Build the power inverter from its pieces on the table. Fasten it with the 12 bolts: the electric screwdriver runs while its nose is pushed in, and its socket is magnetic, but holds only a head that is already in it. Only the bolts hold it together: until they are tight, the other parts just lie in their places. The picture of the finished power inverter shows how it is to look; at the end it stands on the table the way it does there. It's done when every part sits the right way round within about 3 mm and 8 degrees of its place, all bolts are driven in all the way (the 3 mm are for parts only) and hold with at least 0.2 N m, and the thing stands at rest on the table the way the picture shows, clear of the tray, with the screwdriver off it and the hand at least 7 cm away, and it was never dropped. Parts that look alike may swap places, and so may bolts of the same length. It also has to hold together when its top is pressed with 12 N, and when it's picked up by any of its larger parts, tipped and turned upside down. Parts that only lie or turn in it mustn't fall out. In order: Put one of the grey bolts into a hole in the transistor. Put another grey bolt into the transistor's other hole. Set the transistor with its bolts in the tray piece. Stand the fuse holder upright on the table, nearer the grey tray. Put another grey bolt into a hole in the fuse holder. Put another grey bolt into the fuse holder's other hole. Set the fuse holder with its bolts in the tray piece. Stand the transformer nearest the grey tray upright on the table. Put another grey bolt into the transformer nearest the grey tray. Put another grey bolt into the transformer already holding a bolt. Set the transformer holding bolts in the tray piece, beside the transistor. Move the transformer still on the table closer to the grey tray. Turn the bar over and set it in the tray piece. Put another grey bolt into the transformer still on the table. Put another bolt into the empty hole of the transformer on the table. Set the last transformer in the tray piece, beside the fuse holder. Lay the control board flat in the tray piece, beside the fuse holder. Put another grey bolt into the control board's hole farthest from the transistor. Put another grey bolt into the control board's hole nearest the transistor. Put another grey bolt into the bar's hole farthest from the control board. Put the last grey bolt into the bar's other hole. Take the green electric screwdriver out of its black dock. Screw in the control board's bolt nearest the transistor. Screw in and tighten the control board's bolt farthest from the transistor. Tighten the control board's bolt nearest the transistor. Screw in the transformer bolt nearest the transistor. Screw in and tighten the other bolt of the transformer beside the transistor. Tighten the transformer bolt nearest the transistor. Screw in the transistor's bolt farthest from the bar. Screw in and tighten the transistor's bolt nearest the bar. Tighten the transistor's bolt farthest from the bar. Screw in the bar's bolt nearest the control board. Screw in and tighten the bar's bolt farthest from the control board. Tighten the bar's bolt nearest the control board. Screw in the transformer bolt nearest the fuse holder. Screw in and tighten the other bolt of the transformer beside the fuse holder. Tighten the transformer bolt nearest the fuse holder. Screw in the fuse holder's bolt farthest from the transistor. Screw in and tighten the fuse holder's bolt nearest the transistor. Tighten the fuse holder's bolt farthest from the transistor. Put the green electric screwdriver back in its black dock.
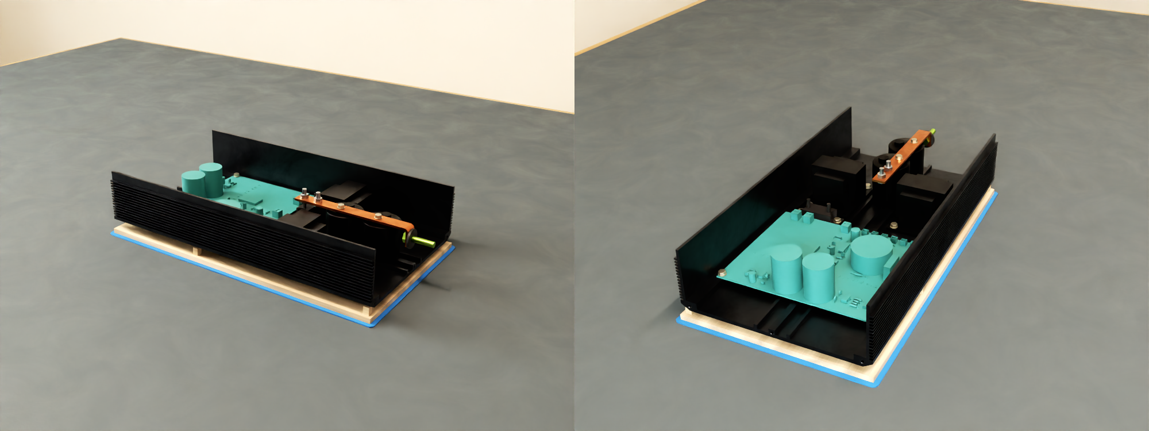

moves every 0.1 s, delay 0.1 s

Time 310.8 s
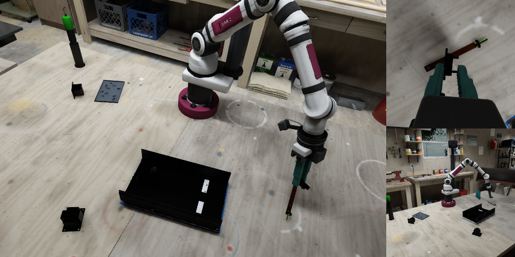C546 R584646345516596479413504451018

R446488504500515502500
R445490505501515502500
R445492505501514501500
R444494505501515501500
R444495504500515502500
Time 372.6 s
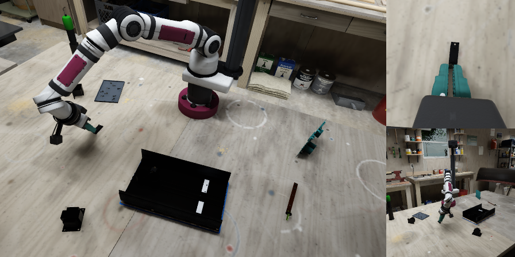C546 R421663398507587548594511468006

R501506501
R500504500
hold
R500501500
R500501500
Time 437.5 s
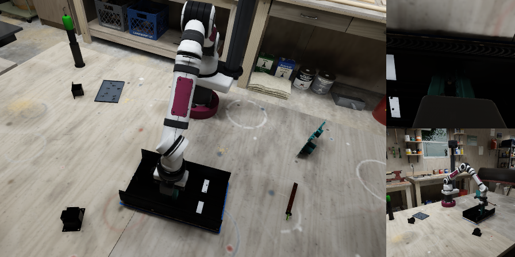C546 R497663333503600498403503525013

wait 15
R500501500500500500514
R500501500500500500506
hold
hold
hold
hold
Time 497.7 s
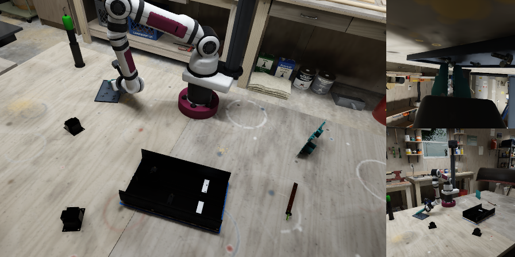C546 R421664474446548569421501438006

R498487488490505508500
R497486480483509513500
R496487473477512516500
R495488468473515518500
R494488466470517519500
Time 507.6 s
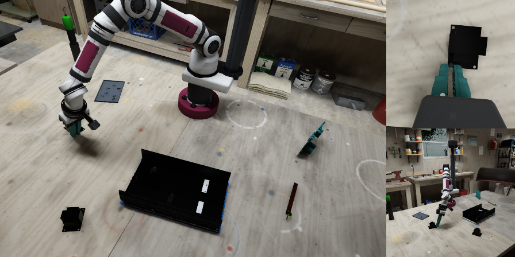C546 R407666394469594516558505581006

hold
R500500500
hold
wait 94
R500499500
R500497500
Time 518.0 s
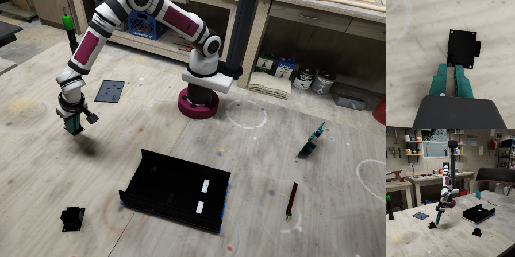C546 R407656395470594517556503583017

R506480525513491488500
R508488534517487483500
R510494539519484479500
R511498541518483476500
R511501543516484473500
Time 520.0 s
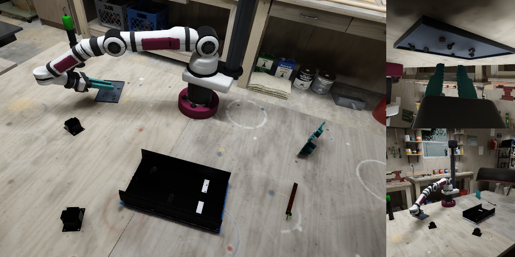C546 R425660460573549548445500584017

R501502502
R500501500500500499500
hold
hold
hold
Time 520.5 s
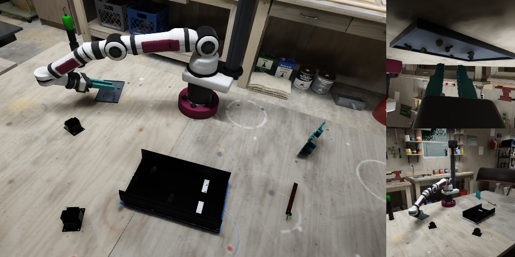C546 R425661460574548548445502583017

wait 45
R500500500500500500496
R501500501
R502500502
R504502503500501500500
R506504504500502500500
R507505505
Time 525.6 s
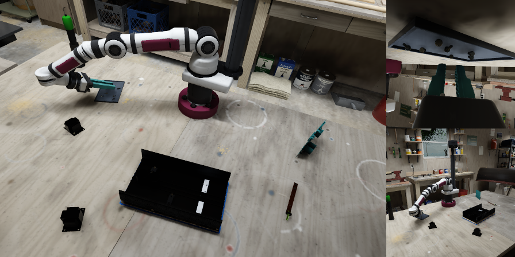C546 R427662461574548547445502584013

R507506505500502500500
R506506505
R505505504
R503504502
R502503501
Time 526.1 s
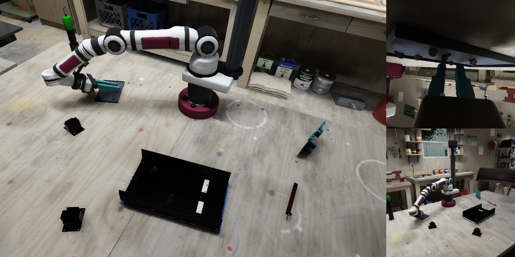C546 R430665463575548546447502585013

hold
hold
R500500500500500500487
hold
hold
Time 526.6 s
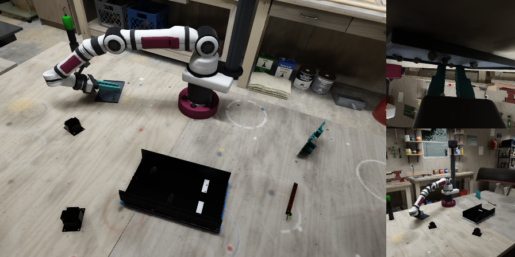C546 R430665464575548546447502585007

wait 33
R500499500
R500497500
R499495498498499500500
R496492493492497500500
R492489487486495501500
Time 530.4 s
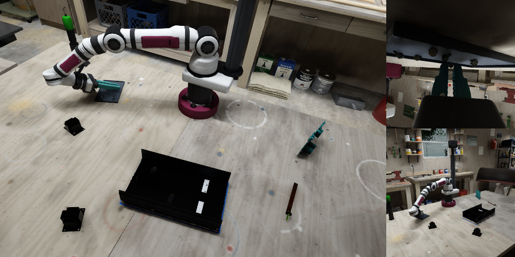C546 R430664463574549545446504584006

R487490479478492502500
R484492472471489502500
R481494468467486503500
R480496467466484504500
R480497466465482505500
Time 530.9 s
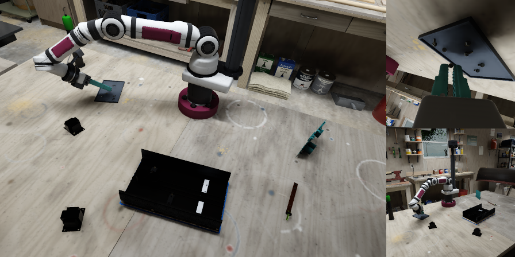C546 R422659450564570531430536562006

R480497466466481506500
R479499466466480507500
R480501466467479508500
R480501467468479509500
R479502467468479510500
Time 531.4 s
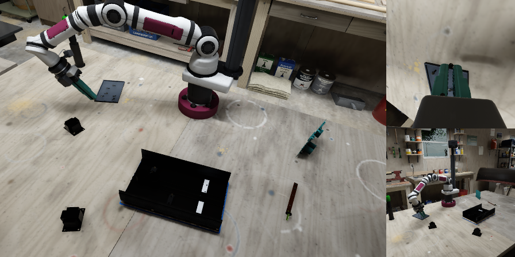C546 R412658433548588503412548505006

R479503467468478511500
R480504468470479512500
R482504470473481512500
R486504475477484511500
R490504482483488509500
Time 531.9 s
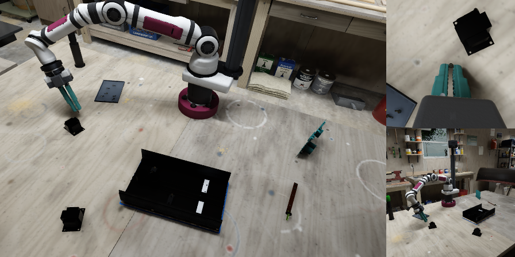C546 R402659417535590472414519452006

R493503489489493506500
hold
hold
R500500500499500500500
hold
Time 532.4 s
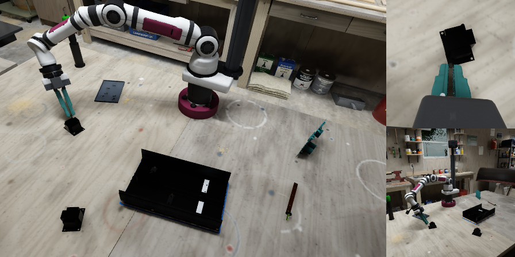C546 R400661413531588463418505443006

hold
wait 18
R500501499
R500502499
R501504499
R501507498
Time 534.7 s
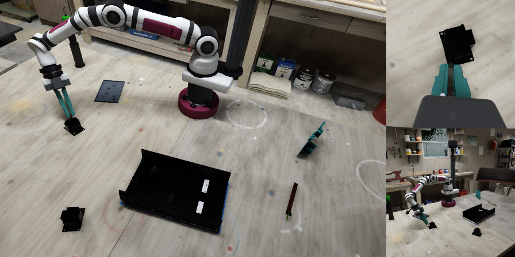C546 R400661413531587463418505443006

R501509498500500501500
R501508498
R500506499
R500504500
R500502500
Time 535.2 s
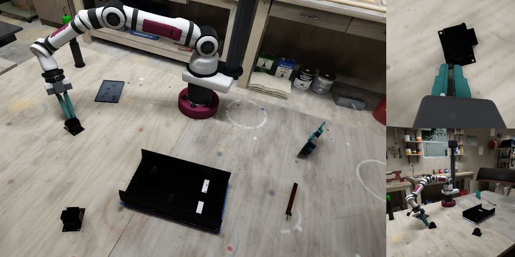C546 R400665412531588463418504443006

R500501500
hold
R500502500
hold
R501502501
hold
R500502501
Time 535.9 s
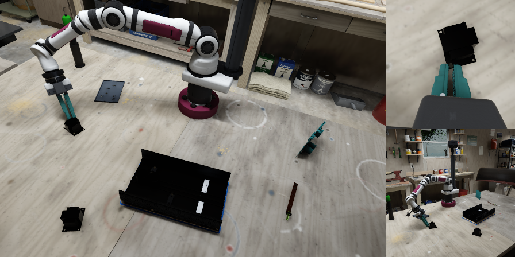C546 R400665412530587462418504443006

R499502500
R498502500
hold
R499502500
R500502501
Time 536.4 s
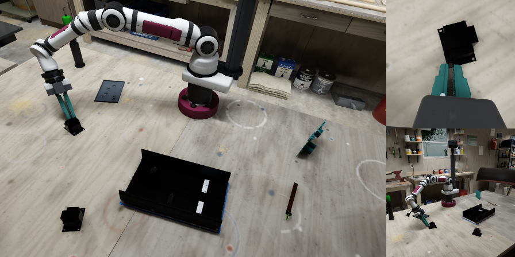C546 R400665412531587463418505443006

hold
R500500501501500501500
R500500500505500503500
R500500500508500505500
R500500499508500505500
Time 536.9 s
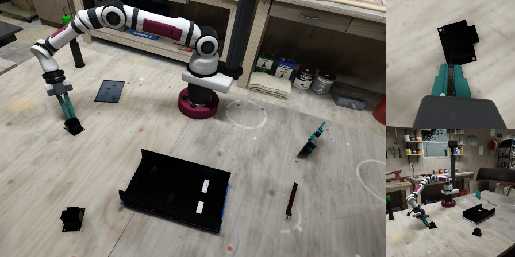C546 R400666412527591468418504444006

R500501499506500504500
hold
hold
hold
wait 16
R501500500
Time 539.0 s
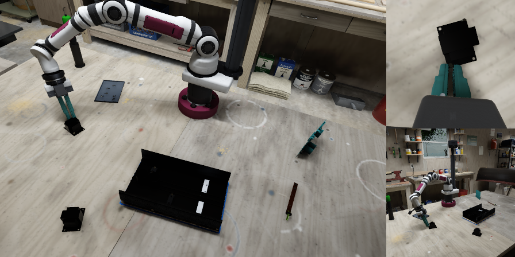C546 R400666412524593473417505444006

R501500500500500501515
R500500499500500500504
hold
hold
hold
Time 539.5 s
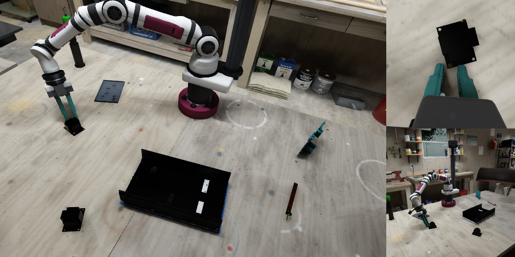C546 R400666412524593473417505444010

hold
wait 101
R500498500
R500495500500500500540
R501486500502503500540
R501476499504507500540
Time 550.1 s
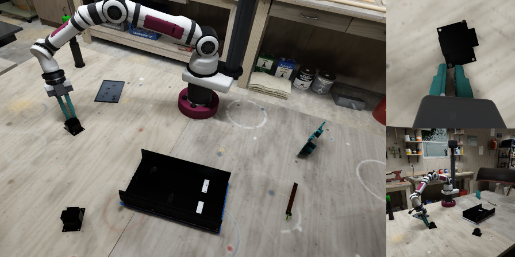C546 R400664412524593473417505444010

R502467496506514499540
R503460494509521498528
R503460493511527498500
R503466492512531498500
R504478492512532499500
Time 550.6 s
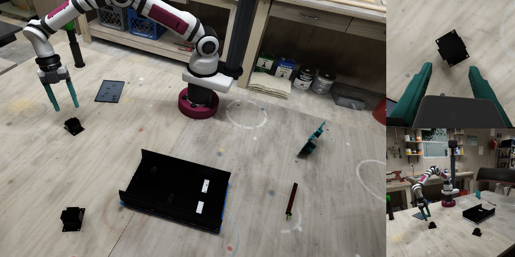C546 R401645409517597480403512478052

R504490492512532500500
R504502492510531501500
R503513493509530502500
R503522494508528503500
R503527494506525504500
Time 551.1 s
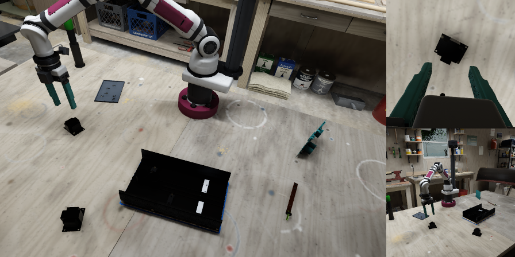C546 R403645404507599492407509537052

R502524495504519503500
R502518497503513502500
R501510498502507501500
hold
hold
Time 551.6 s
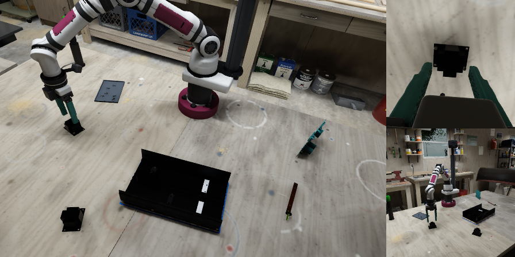C546 R404655402502600498420503560052

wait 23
R500501500
R500504500
R500507500
R500511500
R500514500
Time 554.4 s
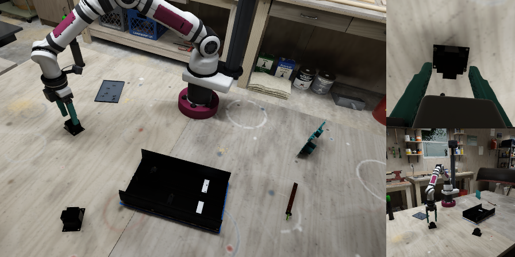C546 R404657402502600498420503560052

R500514500
R500513500
R500509500
R500505499
R500503500
